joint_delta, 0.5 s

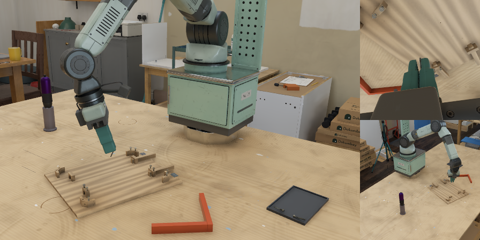R joints -8 55 -18 92 34 54 17, 488 -18 114, -20 22 -96, -72 -70 -1, 6. Camera 1094 614 485, -78 -53 -33, -57 82 2

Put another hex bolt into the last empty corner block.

R695645515226541740560494
